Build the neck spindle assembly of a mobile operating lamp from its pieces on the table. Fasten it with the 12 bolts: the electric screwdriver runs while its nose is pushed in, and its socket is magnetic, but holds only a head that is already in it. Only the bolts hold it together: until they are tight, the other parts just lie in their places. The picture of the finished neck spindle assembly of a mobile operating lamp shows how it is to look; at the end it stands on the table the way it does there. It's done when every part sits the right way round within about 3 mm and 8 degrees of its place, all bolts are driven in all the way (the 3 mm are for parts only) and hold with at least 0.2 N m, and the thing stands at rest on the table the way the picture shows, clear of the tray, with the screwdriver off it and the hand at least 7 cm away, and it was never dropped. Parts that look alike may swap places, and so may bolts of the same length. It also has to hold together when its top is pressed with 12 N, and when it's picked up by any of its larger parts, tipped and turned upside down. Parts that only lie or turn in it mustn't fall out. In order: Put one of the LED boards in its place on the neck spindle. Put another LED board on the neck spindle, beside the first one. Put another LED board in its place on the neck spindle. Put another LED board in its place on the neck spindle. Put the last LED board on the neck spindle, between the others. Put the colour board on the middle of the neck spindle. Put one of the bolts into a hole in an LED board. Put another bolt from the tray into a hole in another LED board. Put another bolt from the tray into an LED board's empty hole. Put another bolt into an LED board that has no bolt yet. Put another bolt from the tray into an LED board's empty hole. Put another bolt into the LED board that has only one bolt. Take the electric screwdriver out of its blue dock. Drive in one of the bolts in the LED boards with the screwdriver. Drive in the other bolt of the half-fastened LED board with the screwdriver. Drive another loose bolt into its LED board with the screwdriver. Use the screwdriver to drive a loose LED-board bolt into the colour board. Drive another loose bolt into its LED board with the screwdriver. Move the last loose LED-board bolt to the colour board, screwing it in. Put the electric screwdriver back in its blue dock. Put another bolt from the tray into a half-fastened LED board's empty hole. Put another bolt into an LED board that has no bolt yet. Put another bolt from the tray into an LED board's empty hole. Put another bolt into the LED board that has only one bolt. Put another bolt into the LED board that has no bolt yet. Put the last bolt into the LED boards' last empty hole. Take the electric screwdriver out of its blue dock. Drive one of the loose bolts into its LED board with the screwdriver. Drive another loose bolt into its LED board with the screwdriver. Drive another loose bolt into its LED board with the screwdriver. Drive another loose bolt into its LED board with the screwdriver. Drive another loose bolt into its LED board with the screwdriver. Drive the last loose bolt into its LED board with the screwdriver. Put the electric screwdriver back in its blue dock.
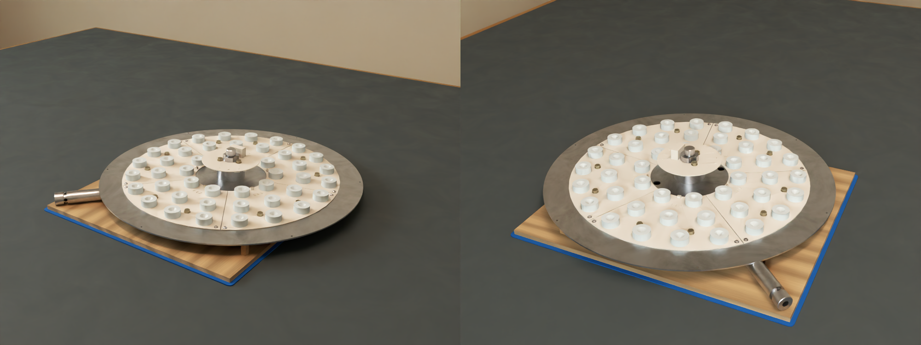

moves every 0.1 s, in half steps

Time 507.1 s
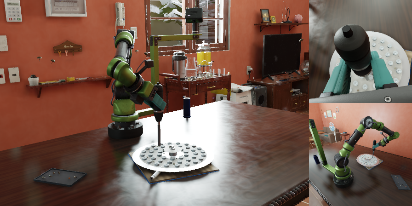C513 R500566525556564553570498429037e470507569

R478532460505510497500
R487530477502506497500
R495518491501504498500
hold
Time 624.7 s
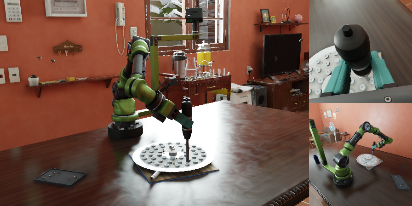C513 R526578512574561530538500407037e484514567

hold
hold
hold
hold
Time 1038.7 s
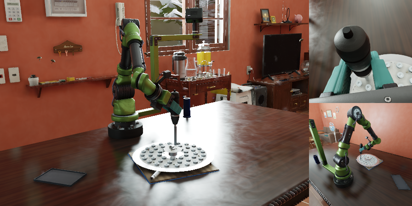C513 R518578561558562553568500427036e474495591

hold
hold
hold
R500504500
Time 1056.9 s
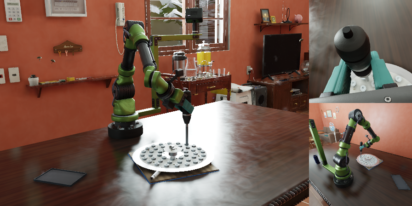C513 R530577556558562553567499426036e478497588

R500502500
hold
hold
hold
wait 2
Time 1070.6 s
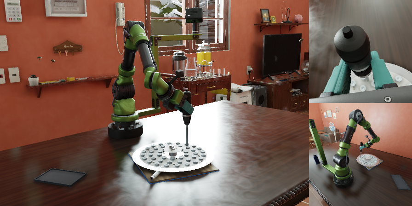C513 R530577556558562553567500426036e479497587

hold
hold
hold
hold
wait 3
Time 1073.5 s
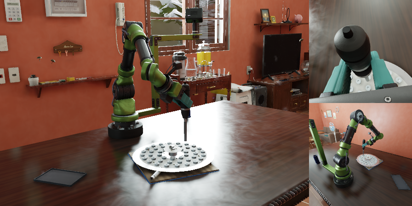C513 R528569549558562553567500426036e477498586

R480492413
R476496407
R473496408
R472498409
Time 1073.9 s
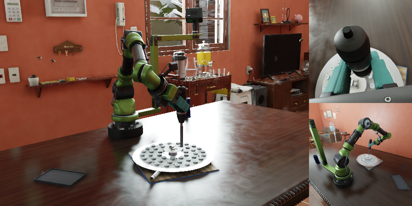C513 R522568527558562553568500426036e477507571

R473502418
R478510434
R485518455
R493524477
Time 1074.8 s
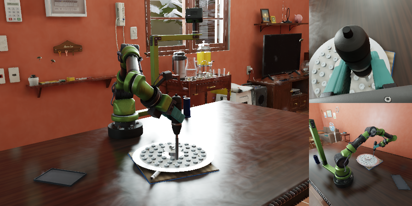C513 R517573514558562553567499426036e474520558

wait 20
R498498499
R493498489503500500500
R486498479504500498500
R484500472510500497500
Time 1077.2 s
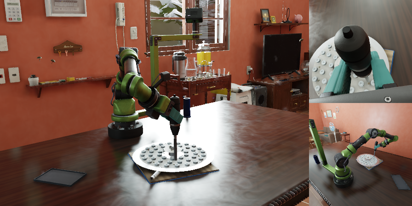C513 R515573510558560554568501426036e473523556

R485502470514500496500
R490506477512500497500
R496506486510502497500
R499504494
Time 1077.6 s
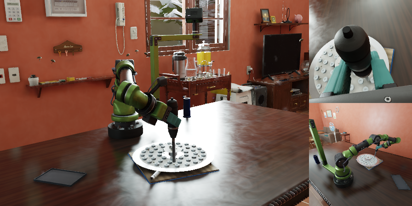C513 R513575506560554559567506426036e470534549

R500504497501500498500
R498506499
R500508500
R500508500
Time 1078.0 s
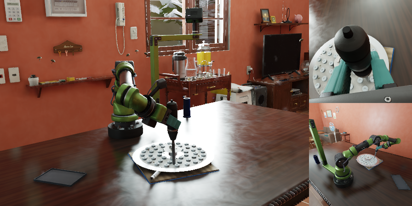C513 R513576506560554559567506426036e470535549

R499508502
hold
hold
hold
R502504501
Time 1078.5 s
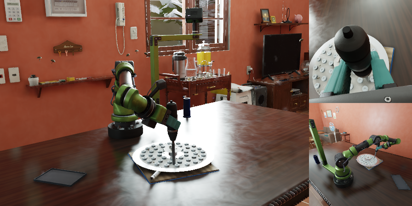C513 R513577506560554559567505426036e470535549

R502502507496500502500
R504500514493500502500
R504500514490500503500
R504500514492500504500
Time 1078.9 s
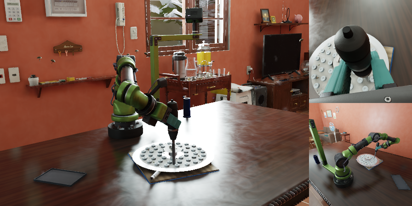C513 R513577508559558556567503426036e471529552

R504500514492498501500e518472519
R503502512492500501500
R504502508
hold
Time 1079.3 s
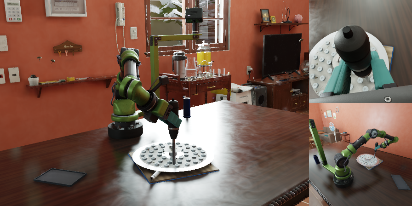C513 R514577510558562552567499426036e474524556

hold
hold
hold
hold
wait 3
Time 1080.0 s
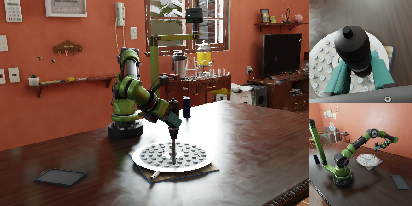C513 R514577510558562552567500426036e474524556

hold
hold
hold
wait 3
R500504500
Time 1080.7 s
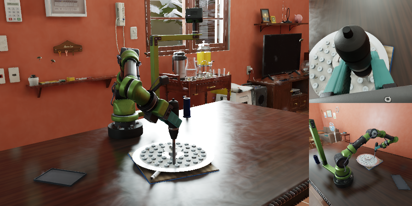C513 R514577510558562552567500426036e474524556

R500506500
R500506500
R500506500
R500506500
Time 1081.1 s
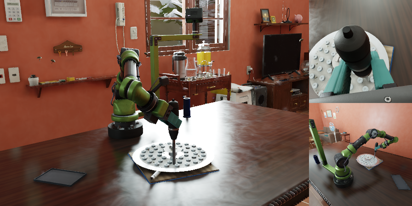C513 R514577510558562552567500426036e474524556

R500506500
R500506500
hold
R500508500
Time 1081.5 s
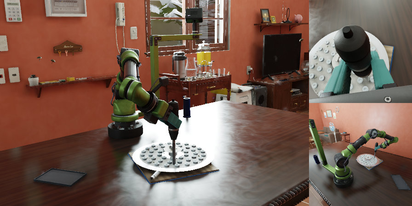C513 R514577510559562552567499426036e474524555

hold
hold
hold
hold
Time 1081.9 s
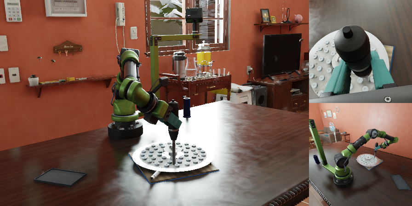C513 R514578510559562552567499426036e474524555

hold
hold
R499506502
hold
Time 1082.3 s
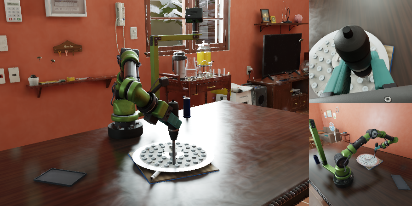C513 R514578510559562552567499426036e474524556

R500506500
R500506500
hold
R500508500
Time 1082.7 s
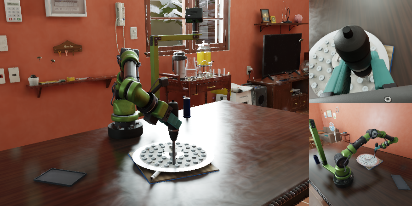C513 R514578510559562552567499426036e474524555

R502508501
hold
hold
hold
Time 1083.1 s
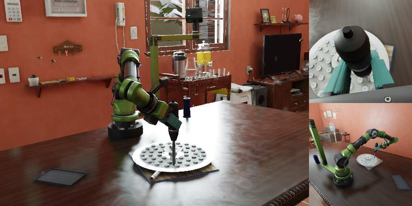C513 R514578510559562552567499426036e474524555

hold
hold
hold
hold
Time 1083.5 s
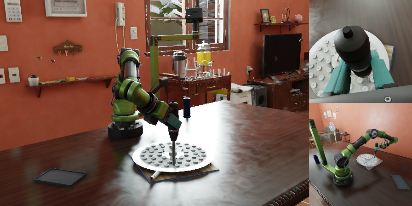C513 R514578510559562552567499426036e474524556

hold
hold
hold
hold
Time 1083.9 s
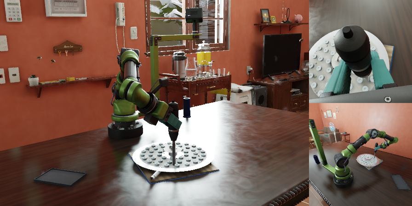C513 R514578510559562552567499426036e474524555

R499504502
R499502502
R502500501
R502500501
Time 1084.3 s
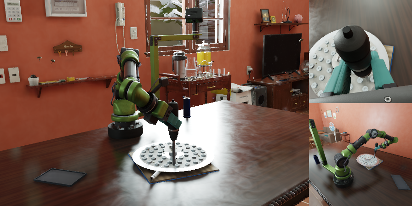C513 R514578510559562552567499426036e474524556

R502500501
hold
hold
hold
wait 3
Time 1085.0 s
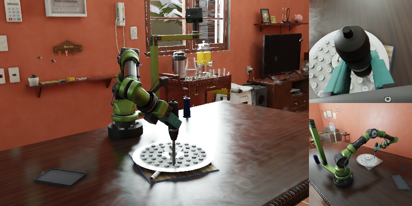C513 R514578510558562552567499426036e474524556

hold
hold
hold
hold
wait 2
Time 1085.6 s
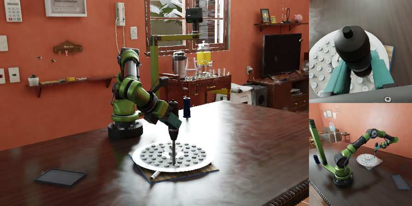C513 R514578510558562552567499426036e474524556

hold
hold
hold
hold
hold
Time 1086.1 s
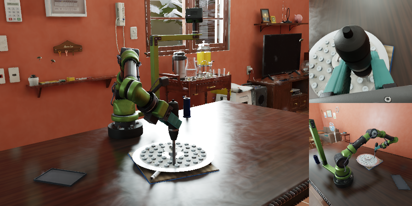C513 R514578510558562552567499426036e474524556

hold
hold
hold
hold
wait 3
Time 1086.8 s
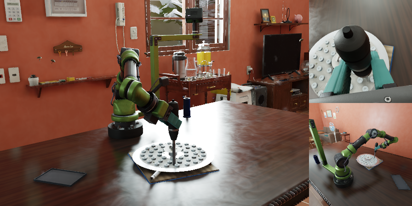C513 R514578510558562552567499426036e474524556

hold
hold
hold
hold
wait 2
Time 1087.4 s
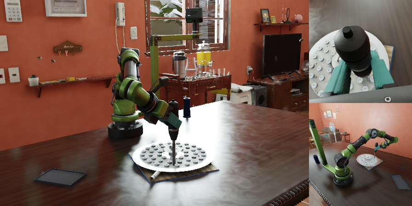C513 R514578510558562552567499426036e474524556

hold
hold
hold
hold
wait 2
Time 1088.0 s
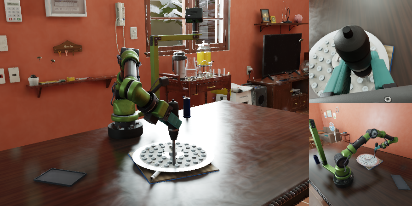C513 R514578510558562552567499426036e474524556

hold
hold
hold
hold
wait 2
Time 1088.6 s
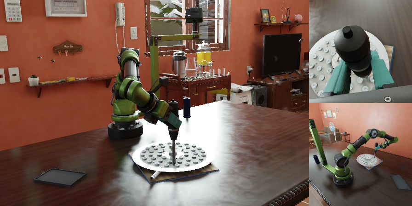C513 R514578510558562552567499426036e474524556

hold
hold
hold
hold
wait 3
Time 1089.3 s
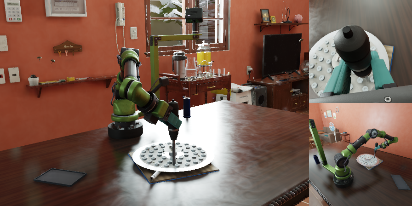C513 R514578510558562552567499426036e474524556

hold
hold
hold
hold
hold
